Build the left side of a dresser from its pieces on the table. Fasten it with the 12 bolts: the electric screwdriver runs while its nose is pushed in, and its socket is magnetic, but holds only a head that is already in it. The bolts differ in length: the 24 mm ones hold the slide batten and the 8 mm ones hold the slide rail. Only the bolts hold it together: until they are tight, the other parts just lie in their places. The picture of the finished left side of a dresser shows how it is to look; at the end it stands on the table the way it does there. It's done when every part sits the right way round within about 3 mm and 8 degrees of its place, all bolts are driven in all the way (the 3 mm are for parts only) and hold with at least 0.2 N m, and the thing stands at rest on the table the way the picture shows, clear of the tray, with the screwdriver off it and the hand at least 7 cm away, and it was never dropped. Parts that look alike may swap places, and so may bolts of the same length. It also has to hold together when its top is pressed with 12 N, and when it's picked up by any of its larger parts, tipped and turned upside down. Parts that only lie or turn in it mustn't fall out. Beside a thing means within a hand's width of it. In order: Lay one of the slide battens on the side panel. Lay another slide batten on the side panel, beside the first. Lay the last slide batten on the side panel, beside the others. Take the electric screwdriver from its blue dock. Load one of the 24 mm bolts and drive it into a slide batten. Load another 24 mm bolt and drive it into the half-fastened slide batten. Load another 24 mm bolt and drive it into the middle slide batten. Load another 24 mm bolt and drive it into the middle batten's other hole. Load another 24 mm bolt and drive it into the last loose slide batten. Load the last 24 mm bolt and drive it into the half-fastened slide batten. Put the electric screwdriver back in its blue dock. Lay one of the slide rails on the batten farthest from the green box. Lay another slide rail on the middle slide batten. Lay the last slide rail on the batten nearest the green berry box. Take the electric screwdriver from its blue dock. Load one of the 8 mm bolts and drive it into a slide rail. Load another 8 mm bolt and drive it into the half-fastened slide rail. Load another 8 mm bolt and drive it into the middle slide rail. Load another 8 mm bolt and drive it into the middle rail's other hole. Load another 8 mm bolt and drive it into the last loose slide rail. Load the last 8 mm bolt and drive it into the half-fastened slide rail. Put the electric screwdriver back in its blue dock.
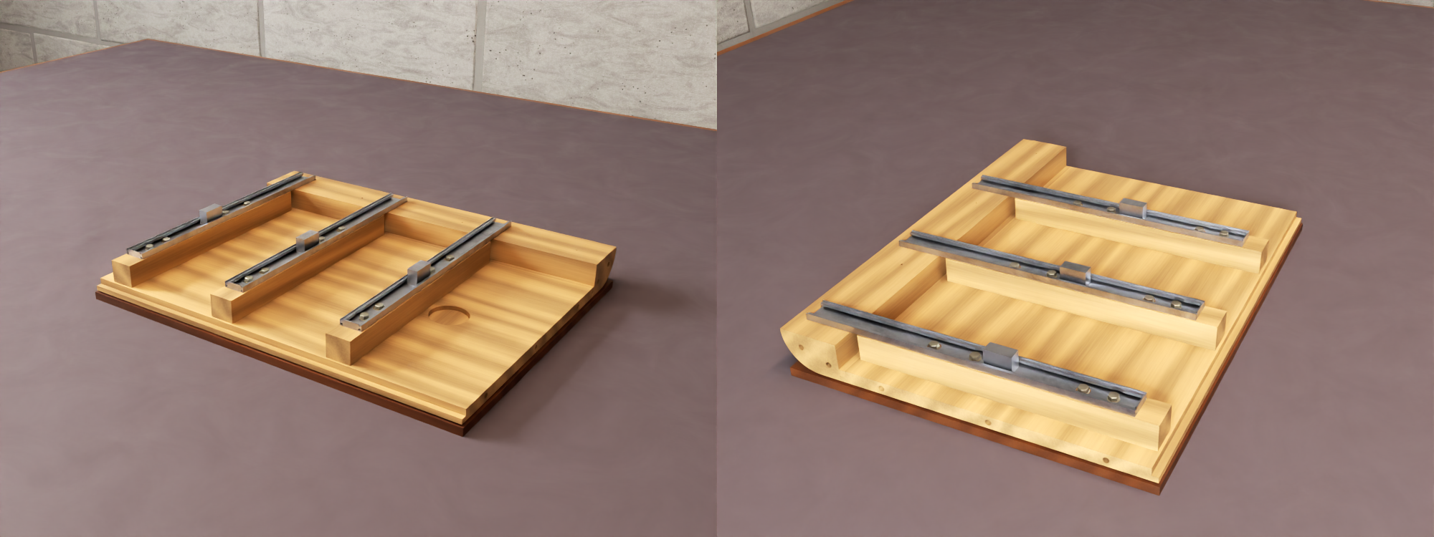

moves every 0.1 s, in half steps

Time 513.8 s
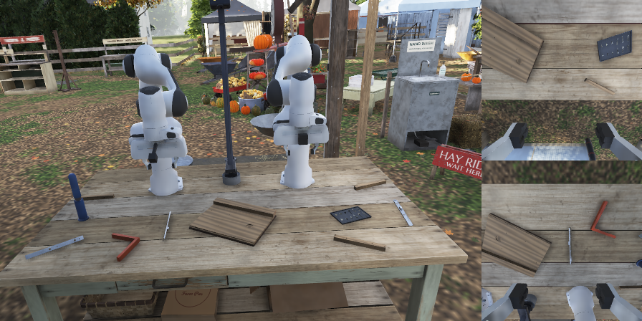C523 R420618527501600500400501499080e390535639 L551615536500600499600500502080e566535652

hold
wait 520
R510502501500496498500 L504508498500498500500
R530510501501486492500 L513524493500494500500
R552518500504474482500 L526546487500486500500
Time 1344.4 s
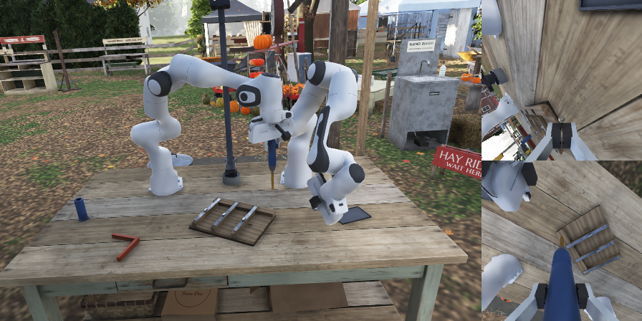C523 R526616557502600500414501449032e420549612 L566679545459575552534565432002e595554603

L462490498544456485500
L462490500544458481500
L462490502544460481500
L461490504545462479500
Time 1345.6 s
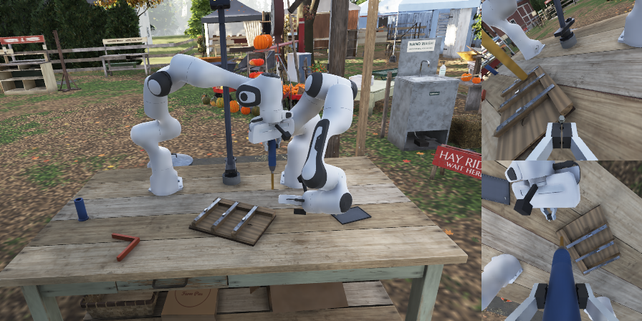C523 R526616557501600500414501449032e420549612 L541673550439536571579540547002e591564589

L449488522551482474500
L449490524549486475500
L451492523543490479500
L460492520528494487500
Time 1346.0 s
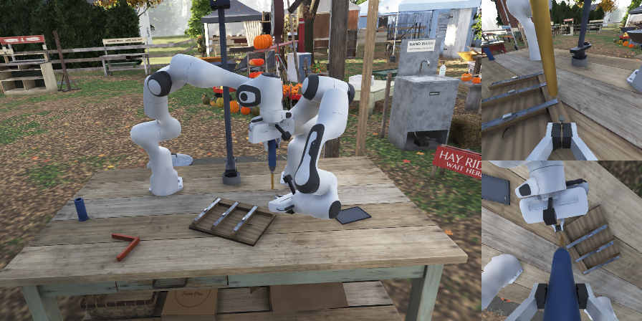C523 R526616557501600500414501449032e420549612 L530671555437521574577505564002e587566586

L468494515511496495500
L483496506
L494498501500500500500
hold
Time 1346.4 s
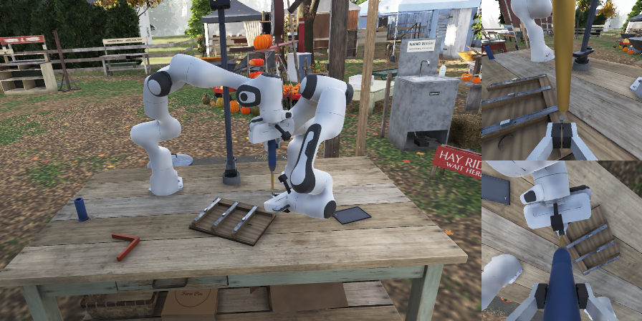C523 R526616557502600500414501449032e420549612 L526670557436519574576500565002e585565586

hold
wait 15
R500506500
R498516498
R496518498
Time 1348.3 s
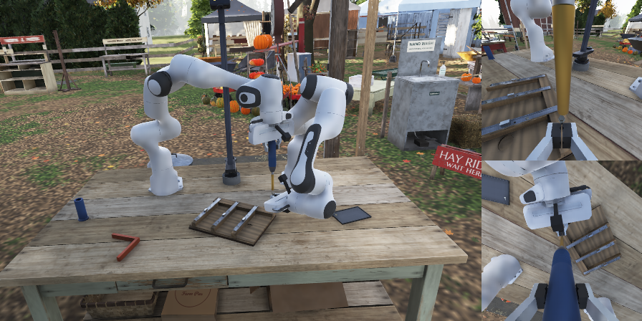C523 R526617556502600500414501449032e420549612 L526670557436519574576500565002e585565586

R498510500
R500504500
R502502500
R500502500
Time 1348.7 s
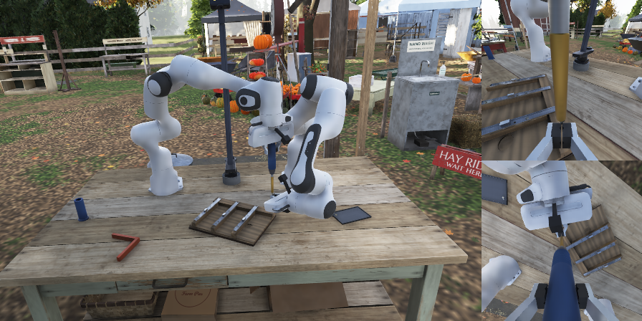C523 R526619556502600500414501449032e420549612 L526670557436519574576500565002e585565586

hold
R500500500
R500502500
hold
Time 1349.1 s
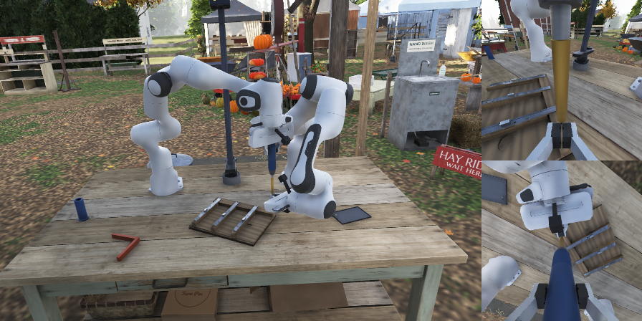C523 R526620556502600500414501449032e420549612 L526670557436519574576500565002e585565586

hold
hold
hold
hold
L500500500
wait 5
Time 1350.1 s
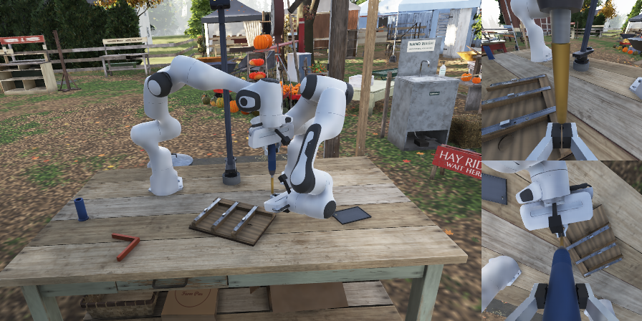C523 R526620556502600500414501449032e420549612 L526670557436519574576500565002e585565586

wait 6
R500502500
R500508500
R500512500
R500512500
R500512500
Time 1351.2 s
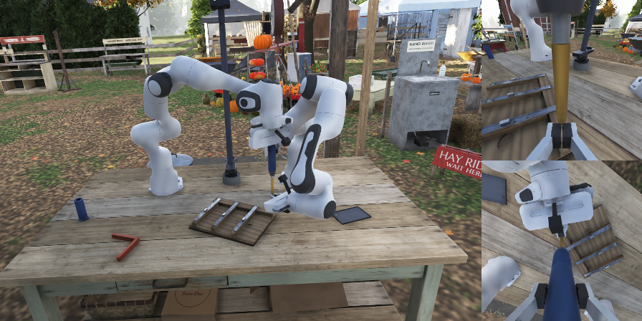C523 R526621556501600500414501449032e420550611 L526670557436519574576500565002e585565586

hold
hold
R498508500
R498510500
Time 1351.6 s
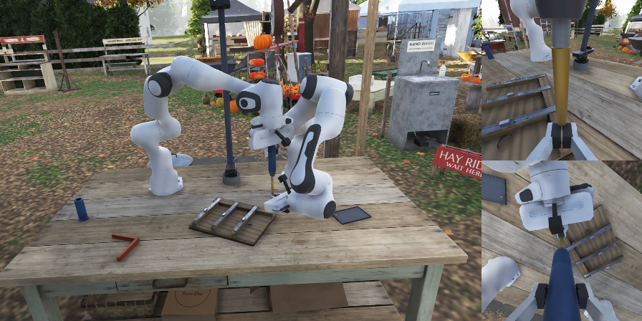C523 R526622556501600500414501449032e420550611 L526670557436519575576500565002e585565586

hold
hold
R500508500
R500504500
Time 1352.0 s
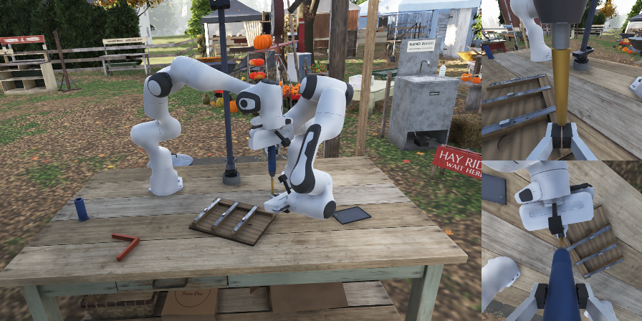C523 R526622556502600499414501449032e420550611 L526670557436519575576500565002e585565586

R500498500
R500498500
hold
hold
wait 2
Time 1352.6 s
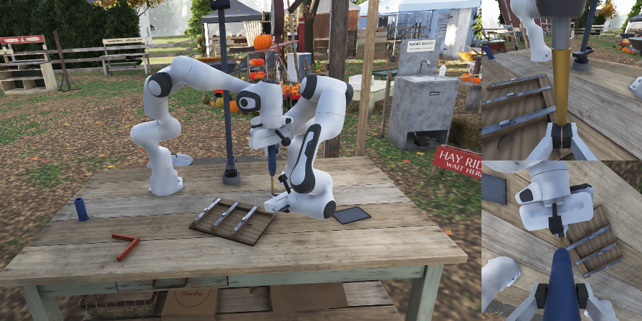C523 R526621556501600500414501449032e420550611 L526670557436519575576500565002e585565586

hold
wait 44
L500498500500500500514
L500498500500500500512
hold
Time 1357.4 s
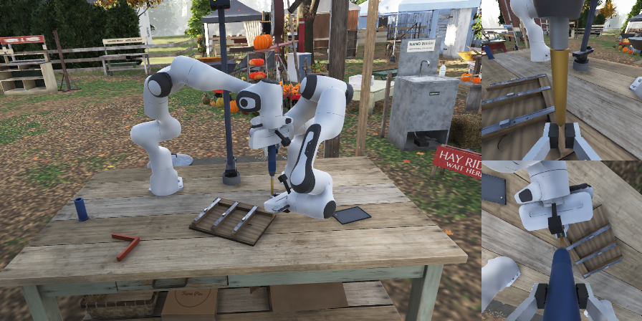C523 R526621556501600499414501449032e420550611 L526670557436519574576500565007e585565586

hold
hold
hold
hold
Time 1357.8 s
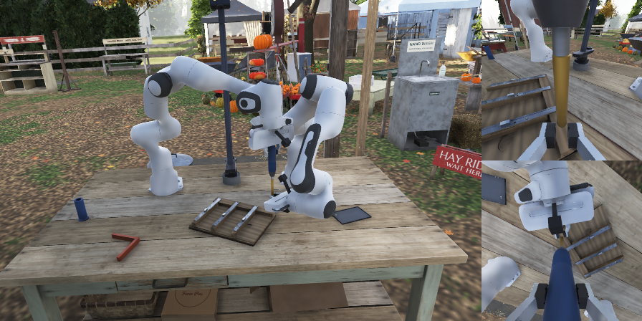C523 R526622556501600500414501449032e420550611 L526670557436519574576500565014e585565586

R500496500
L505500494
R500494500 L516496484
R496492504 L529494473494500503500
R487490511 L546496471478504514500
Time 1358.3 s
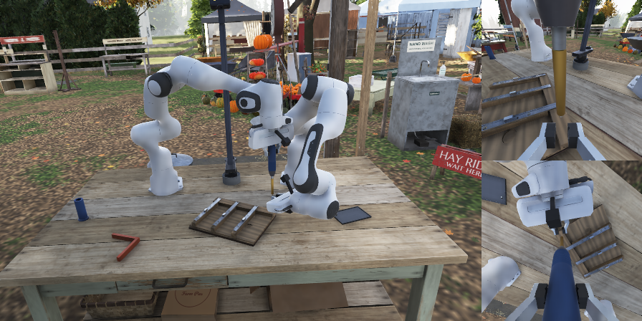C523 R525621556501600500414501449032e420549612 L529669554436520574576502565014e586566586

R470496513 L553502476463508522500e527496513
R449508504 L552506486453512525500
R433520490 L547508495449514526496
R424530477 L544508501449518526500
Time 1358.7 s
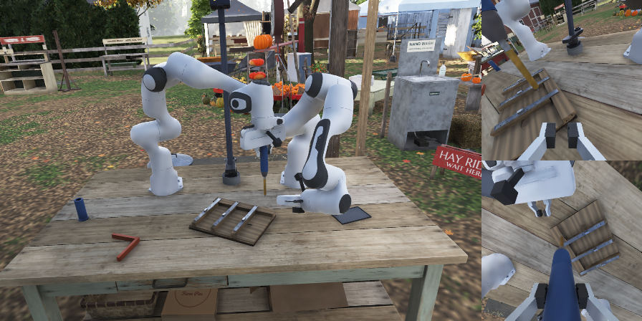C523 R516623557502600499414501449032e414545617 L539670551437532571577535553011e591563589

R423534469 L544510503449520526500
R425538465 L538510504449520526500
R433540470 L536510504449522524500
R448544478 L534510504449524522500
